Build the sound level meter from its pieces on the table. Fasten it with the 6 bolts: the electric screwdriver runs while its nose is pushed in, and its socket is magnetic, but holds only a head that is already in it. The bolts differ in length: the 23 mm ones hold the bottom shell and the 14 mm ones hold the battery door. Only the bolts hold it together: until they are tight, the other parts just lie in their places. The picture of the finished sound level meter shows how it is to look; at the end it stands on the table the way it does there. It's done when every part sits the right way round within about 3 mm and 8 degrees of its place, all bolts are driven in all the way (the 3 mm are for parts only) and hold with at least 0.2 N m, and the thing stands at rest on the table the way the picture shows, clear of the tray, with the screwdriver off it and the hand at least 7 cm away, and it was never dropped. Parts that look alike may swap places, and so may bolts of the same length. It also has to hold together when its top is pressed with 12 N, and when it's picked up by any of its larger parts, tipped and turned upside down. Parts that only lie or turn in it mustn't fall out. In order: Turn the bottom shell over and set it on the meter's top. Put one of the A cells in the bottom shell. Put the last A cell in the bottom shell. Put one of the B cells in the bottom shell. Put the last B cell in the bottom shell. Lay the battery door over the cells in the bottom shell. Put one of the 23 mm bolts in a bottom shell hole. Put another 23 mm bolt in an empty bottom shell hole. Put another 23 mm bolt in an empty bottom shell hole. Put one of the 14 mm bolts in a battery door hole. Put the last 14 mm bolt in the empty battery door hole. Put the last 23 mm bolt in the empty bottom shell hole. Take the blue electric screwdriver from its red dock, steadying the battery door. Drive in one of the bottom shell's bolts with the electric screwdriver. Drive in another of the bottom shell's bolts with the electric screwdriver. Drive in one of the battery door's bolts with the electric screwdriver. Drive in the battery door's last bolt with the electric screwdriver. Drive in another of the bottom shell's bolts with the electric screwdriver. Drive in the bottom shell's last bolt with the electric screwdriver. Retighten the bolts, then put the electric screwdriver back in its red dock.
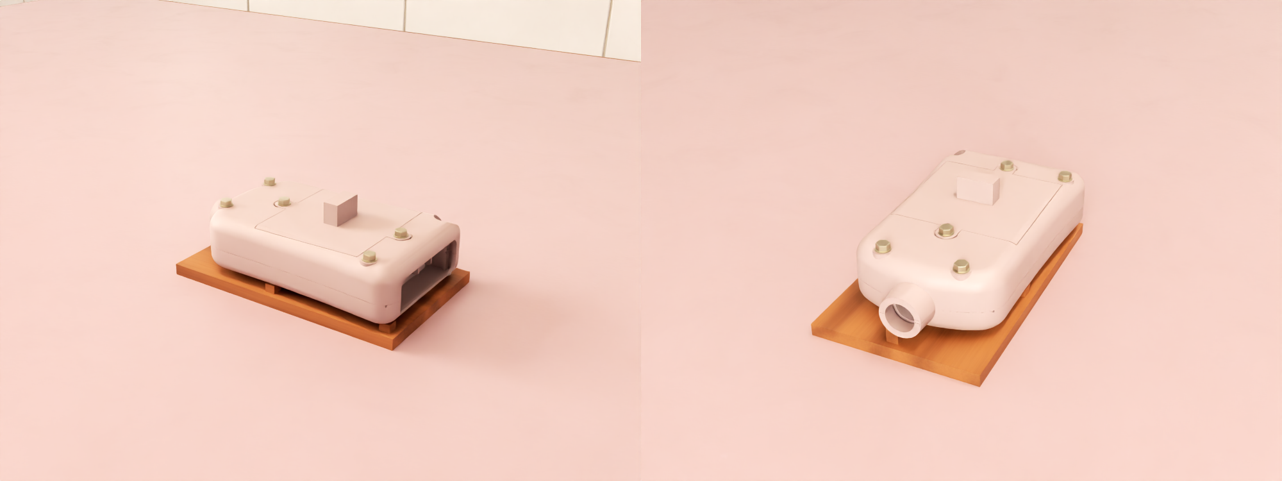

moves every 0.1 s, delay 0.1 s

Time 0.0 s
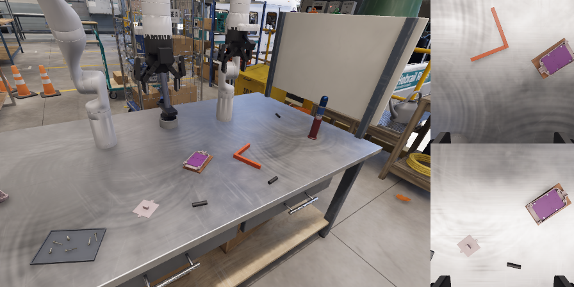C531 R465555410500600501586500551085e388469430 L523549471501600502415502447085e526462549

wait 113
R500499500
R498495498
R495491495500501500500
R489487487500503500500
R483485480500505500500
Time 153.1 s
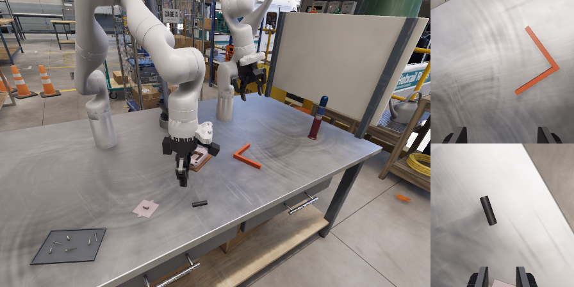C531 R484607373501600500499500400025e429489416 L545570464530595509410531471062e553471524

R521525508500484499500 L546490520499481504500
R519529506500486500500 L547490521499482504500
R513528504500489500500 L548491522498482504500
R508525503500493500500 L548493521498482503500
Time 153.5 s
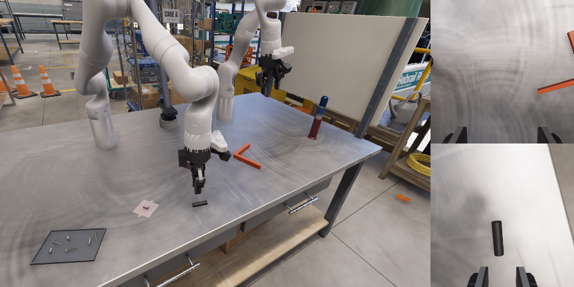C531 R493618376501600500523500403025e436496413 L565565473521597514419525447062e555468537

R504517501500497499500 L548495520498481503500
R502514502 L547497521497481503500
R500508500 L548498522497482503500e513504515
L547497522497482503500
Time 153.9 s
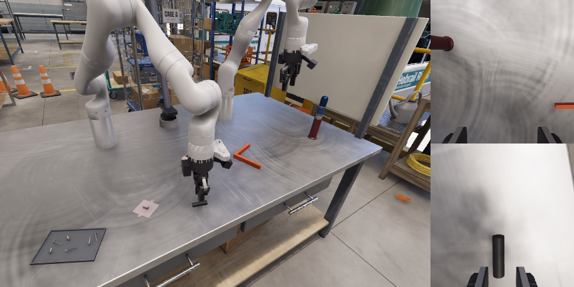C531 R495626376502600500527500404025e439501410 L586563481512598514436519425062e558468545

L547499522497481502500
L547501522496482501500
L546503522496482502500
L545503522496482501500
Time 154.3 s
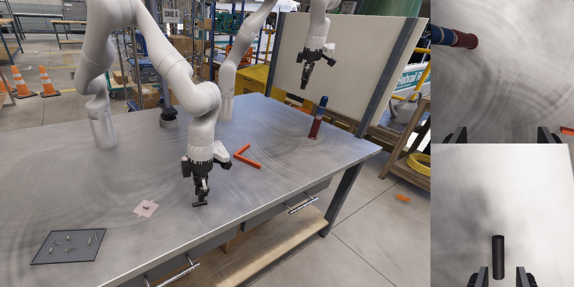C531 R494626377502600500527500404025e439501410 L607563491505599512458513410062e565471550

L545506522496482501500
L547508522496482501500
L546511521496482501500
L544513518497484500500
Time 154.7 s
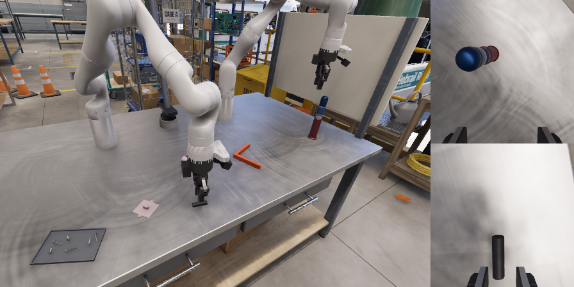C531 R494626377502600500527500404025e439501410 L627566499500600506484506401062e574475554

L536515514497487499500
L526516510498491499500
L515513506499495499500
L507512503499497500500
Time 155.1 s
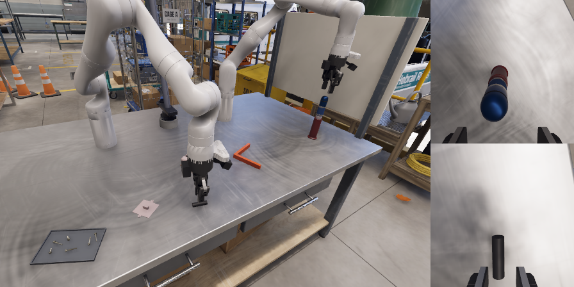C531 R494626377502600500527500404025e439501410 L641572505499600502501502400062e582480556

L502508502
L500505501
L500500499500500499500
hold
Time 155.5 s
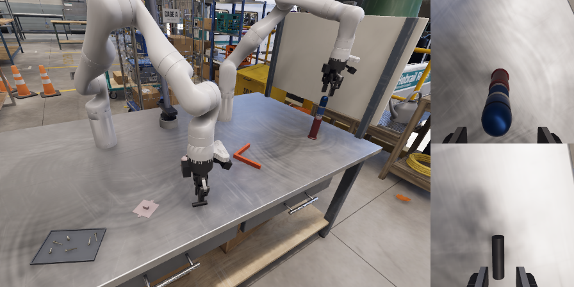C531 R494626376502600500527500404025e439501410 L642575505499600502503502400062e584481556

hold
hold
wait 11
R500503501
R501507503500499500500
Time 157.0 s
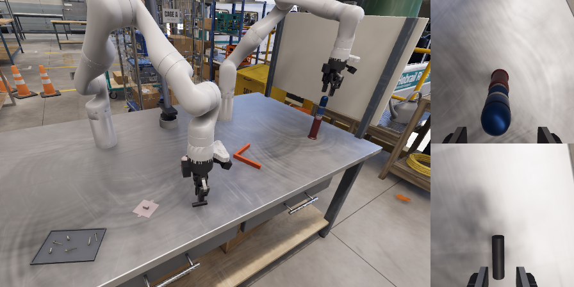C531 R494626376502600500527500404025e439501410 L642575505499600502503502400062e584481556

R501512504
R501513503
R500512501
R500510501
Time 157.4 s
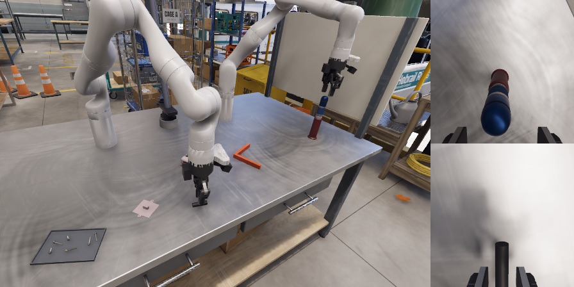C531 R495631378502600500528500404025e441503409 L642575505499600502503502400062e584481556

R500508501
R500505501
R500503500
R500501500
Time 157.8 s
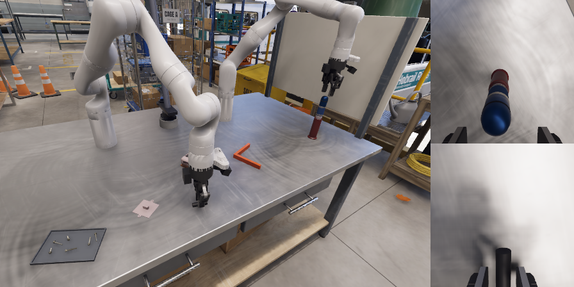C531 R495634378502600500528500404025e442505409 L642575505499600502503502400062e584481556

hold
R500499500500500500482
hold
hold
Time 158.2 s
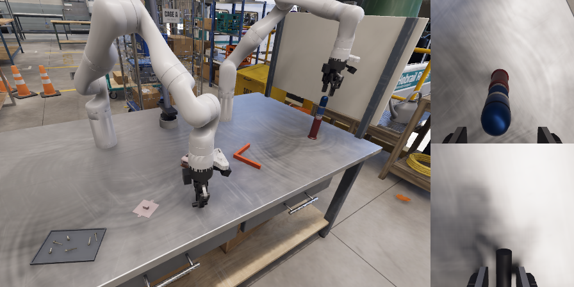C531 R495634378501600500528500404025e442505409 L642575505499600502503502400062e584481556

hold
hold
R500499500
R500496500500500500495
R500492500
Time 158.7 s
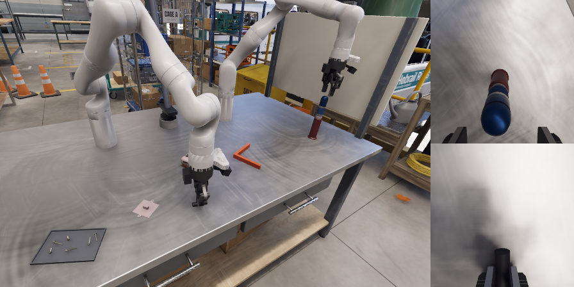C531 R495634378502600501528500404012e442505409 L642575505499600502503502400062e584481556

R500489501
R500490501
R500492500
hold
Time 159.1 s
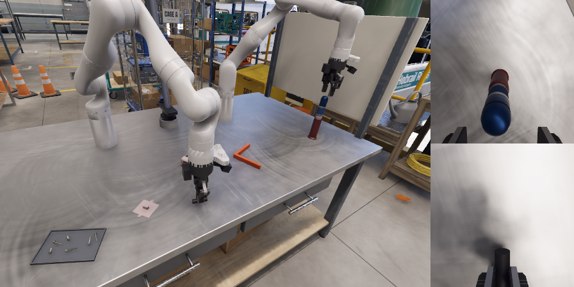C531 R495630379502600500528500404012e440502410 L642575505499600502503502400062e584481556

R500498499
R500500500
hold
hold
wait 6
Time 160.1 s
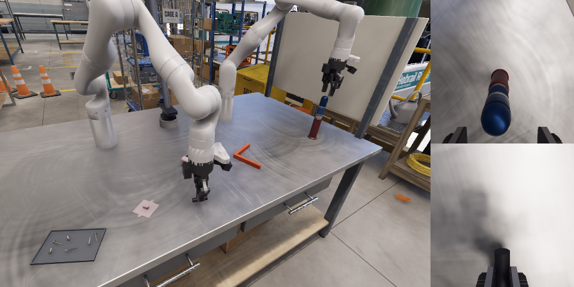C531 R495629378502600500528500404012e440502410 L642575505499600502503502400062e584481556

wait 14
R500498500
R500494500
R500487503499498500500
R499480510498496500500
R498478520497493500500
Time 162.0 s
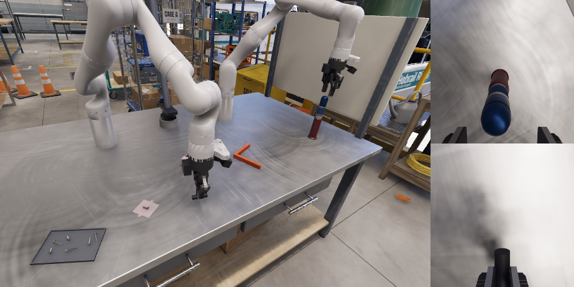C531 R495625379502600500529499404012e439500411 L642575505499600502503502400062e584481556

R497478529496489500500
R494481537496486500500
R492485540495484499500
R492490542495483499500
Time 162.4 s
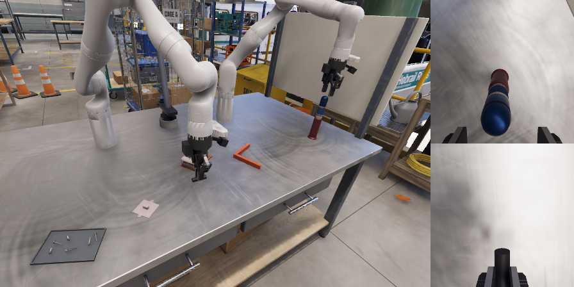C531 R493616394503600493548492413012e434487424 L642575505499600502503502400062e584481556

R494494542495484499500
R495495542495484498500
R493497542496484498500
R492500543496484498500
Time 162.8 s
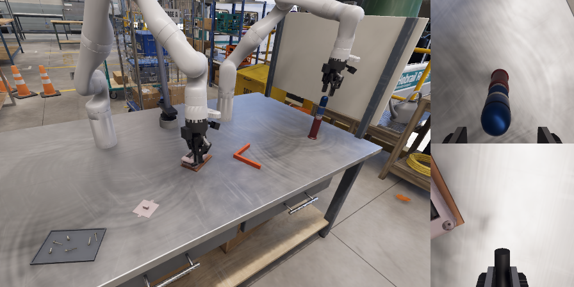C531 R491614410507599488566486426012e431481433 L642575505499600502503502400062e584481556

R492503544496484497500
R493507542496484497500
R495511538496485497500
R495515531497488498500
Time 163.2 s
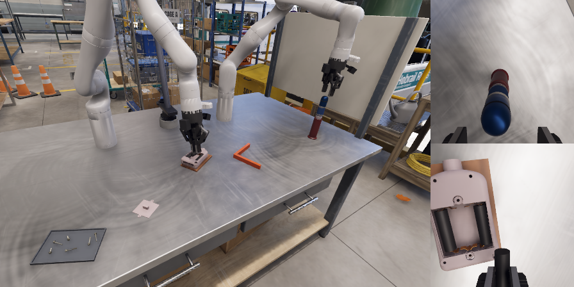C531 R489616428514598484581479444012e429476444 L642575505499600502503502400062e584481556

R496516522498491498500
R497515514499494499500
R499512507500497499500
R500507502
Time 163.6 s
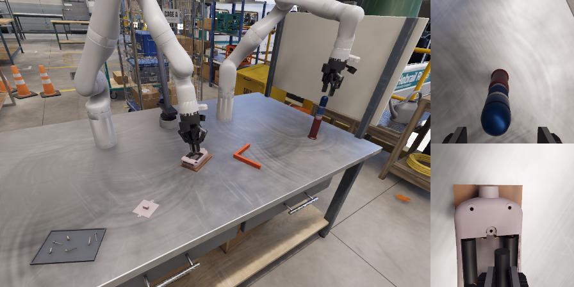C531 R488622437518597483586476455012e433477451 L642575505499600502503502400062e584481556

hold
R500501500
hold
hold
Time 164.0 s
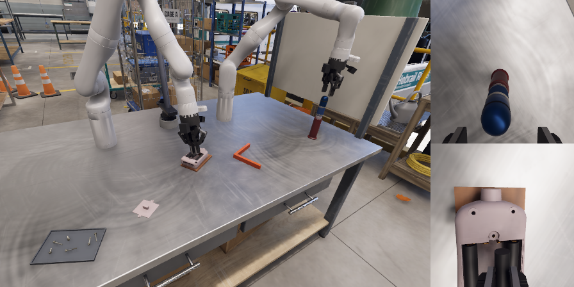C531 R488624437519597484586476455012e435478452 L642575505499600502503502400062e584481556

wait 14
R500502500
R501505500
R501506500
R501504500
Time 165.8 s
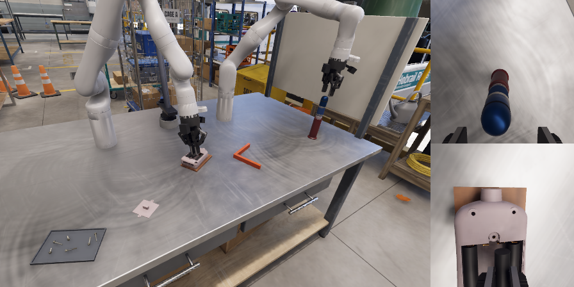C531 R488625437518597484586476455012e436479452 L642575505499600502503502400062e584481556

R500503500
hold
R500501501
hold
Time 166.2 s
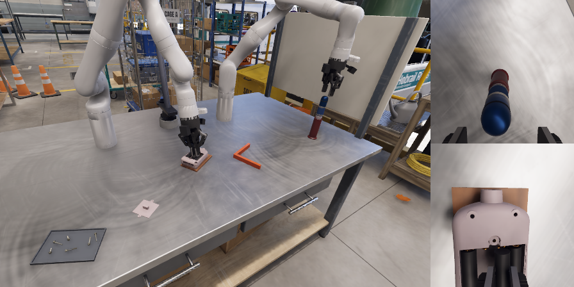C531 R488626437519597484586476455012e437479453 L642575505499600502503502400062e584481556

R500501501501500499500
R500501501503500498500
R500501500504500498500
R500500500504500498500
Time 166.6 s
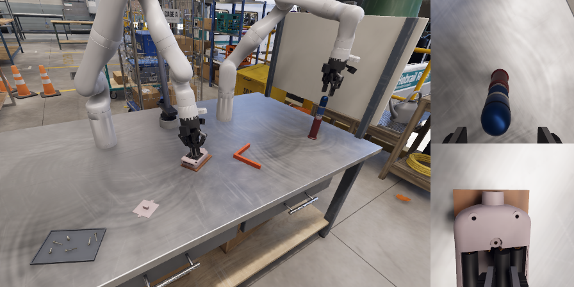C531 R488627437520597485586475455012e437479452 L642575505499600502503502400062e584481556

R500501500503500498500
hold
R501501501
hold
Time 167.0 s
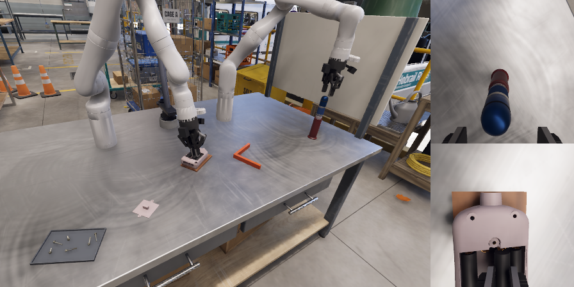C531 R488627437523597489585475454012e435479448 L642575505499600502503502400062e584481556

hold
R500500501
hold
hold
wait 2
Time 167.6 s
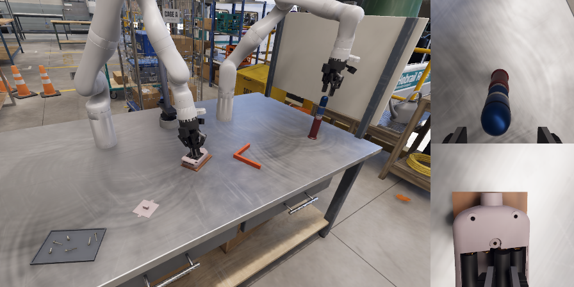C531 R488627438523597489585475454012e436479448 L642575505499600502503502400062e584481556

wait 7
R500500500500500500515
R500500500500500500506
hold
hold
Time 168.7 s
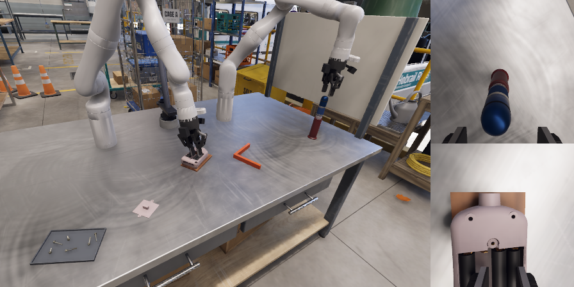C531 R488627438523597489585475454017e435479448 L642575505499600502503502400062e584481556

R500499500
R500496501
R499493500
R498490500
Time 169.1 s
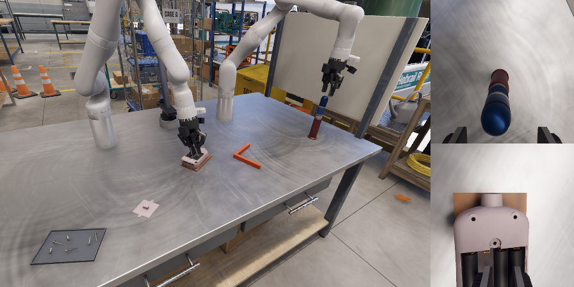C531 R488626438523597489585475454018e435479448 L642575505499600502503502400062e584481556

R497488501
R497488501
R497491501
hold
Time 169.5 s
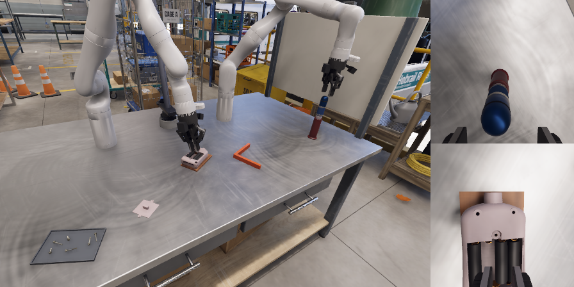C531 R487621438523597489585475454018e429475448 L642575505499600502503502400062e584481556

hold
hold
hold
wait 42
R500499500500500500508
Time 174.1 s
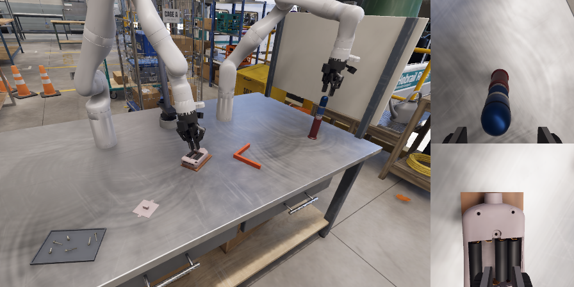C531 R487621439523597489585475454018e429475448 L642575505499600502503502400062e584481556

R498497498500501501500
R496494496500502501500
R489492491501505500500
R481491485501509500500
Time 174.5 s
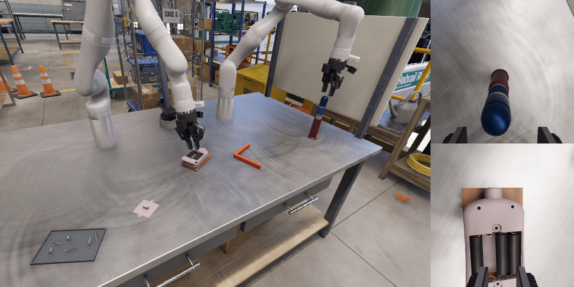C531 R484618437521597489583476451026e426474447 L642575505499600502503502400062e584481556

R474492476501513501500
R470493470501515502500
R466495466502517502500
R466496466502518502500
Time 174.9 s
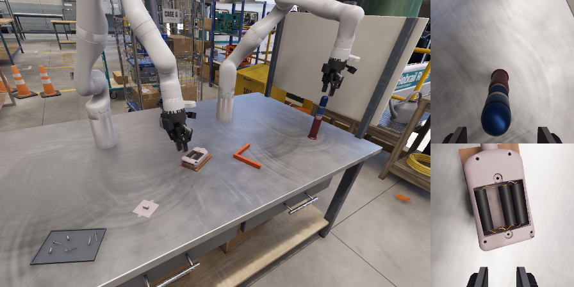C531 R473616427517597486573478436026e419472445 L642575505499600502503502400062e584481556

R464498467502518502500
R463499469501518502500
R461499469501518501500
R461500468502518501500
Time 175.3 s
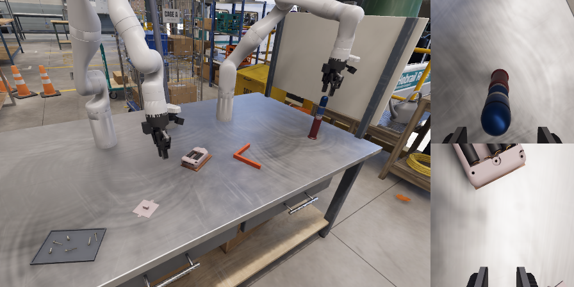C531 R457615414511598485554481418026e411470442 L642575505499600502503502400062e584481556

R463499466502518501500e486499492
R464499466502518502500
R464499466502518501500
R465499466502518501500
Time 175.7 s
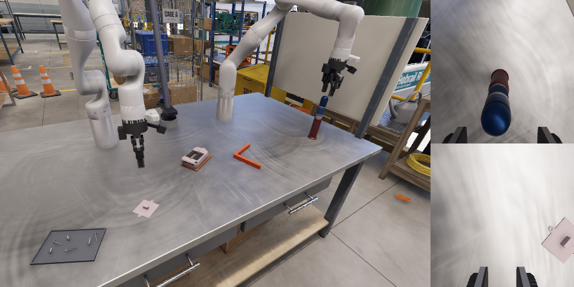C531 R438614398506599486527485405026e402469437 L642575505499600502503502400062e584481556

R465500466502518501500
R464500465502518501500
R463501465502518500500
R462500467502518500500
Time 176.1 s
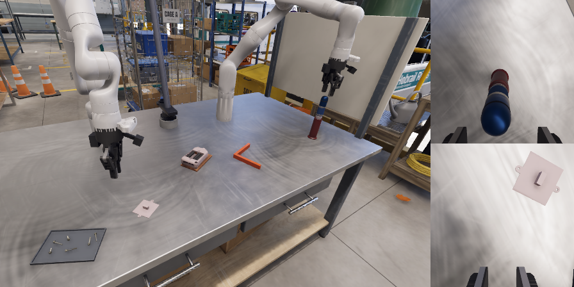C531 R422614384502599488500488401026e397470431 L642575505499600502503502400062e584481556

R461501468502518500500
R461502467502518500500
R462503466502518500500
R463502465502518500500
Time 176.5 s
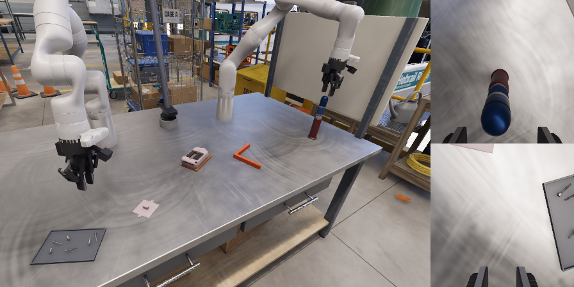C531 R405615370499600491474491404026e391473423 L642575505499600502503502400062e584481556

R465502466502518499500
R465504468502518499500
R465506469502517499500
R465506469502518499500
